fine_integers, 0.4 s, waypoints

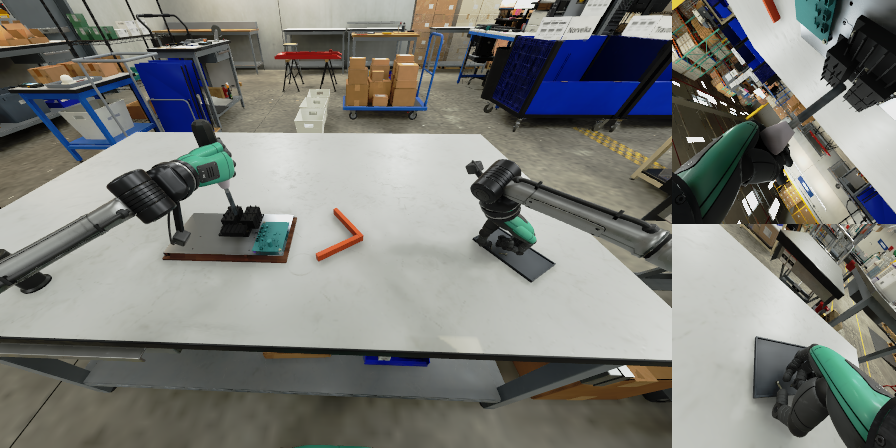R 573 -371 7, 0 5 -100, 1 -100 -5, 4, tips 18 33 106, 18 61 108, 6 44 74, -10 40 66, -21 39 59. L 676 304 186, 85 51 -12, -49 86 13, 0, tips 15 -62 116, 21 -47 118, 3 -29 113, -9 -36 73, -23 -36 70. Base. Head 2 29. Camera 200 2 433, 73 2 -69, 3 -100 -1
57254,-37102,736,-30906,-186,51,421,1791,3319,10636,1821,6102,10816,614,4379,7402,-991,4012,6591,-2143,3946,5937,67555,30427,18552,-3444,16784,5012,0,1524,-6203,11612,2141,-4672,11819,350,-2885,11318,-929,-3579,7272,-2293,-3569,7016,0,0,0,265,5047

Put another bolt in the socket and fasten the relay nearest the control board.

57304,-37107,259,-30904,-163,22,421,1799,3308,10632,1816,6105,10810,607,4383,7415,-991,4017,6528,-2122,3937,5880,67466,29778,25397,-3936,16979,4959,55,2710,-7482,10731,1929,-3554,11219,337,-2755,11167,-943,-3887,6466,-2116,-3927,5940,1,-11,2,271,5047
